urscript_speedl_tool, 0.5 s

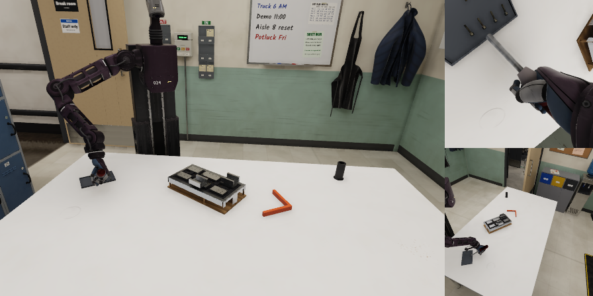R -525 613 960, -35 65 -67, 74 64 23, 0, tips 31 55 86, 16 29 61, 5 27 61, -7 23 58, -18 23 58. Base. Camera 671, 1 41 91, 100 -2 0

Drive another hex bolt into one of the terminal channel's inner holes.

speedl(in_tool([0.035, 0.000, 0.045, 0.02, 0.18, -0.08]), a=5)
rq_move(255)
set_thumb([0.000, 0.000, 0.000])
set_index([0.000, 0.000, 0.000])
set_middle([0.000, 0.000, 0.000])
set_ring([0.000, 0.000, 0.000])
set_little([0.000, -0.002, 0.000])
set_base([0.000, 0.000, 0.000])
